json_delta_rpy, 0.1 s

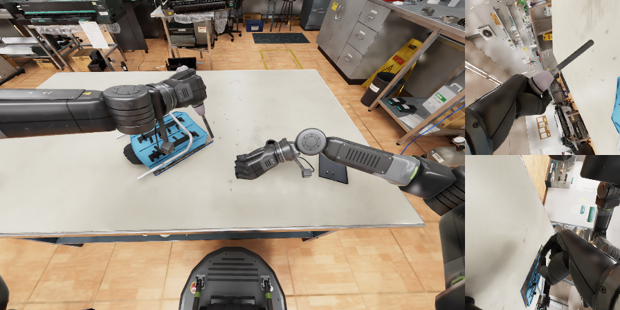R 432 -14 825, 50 63 -59, -79 62 0, 0, tips 18 40 106, 19 53 108, 7 44 65, -10 42 58, -22 41 52. L 583 129 998, 89 23 -40, -29 95 -9, 0, tips 36 -63 103, 20 -35 71, 6 -34 71, -9 -30 65, -21 -29 64. Base. Camera 155 1 1258, 59 1 -81, 1 -100 0

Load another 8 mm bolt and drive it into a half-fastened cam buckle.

{"left": {"position": {"x": -9.9, "y": 14.7, "z": 2.2}, "rotation": {"roll": 2.0, "pitch": -0.1, "yaw": 3.1}}}
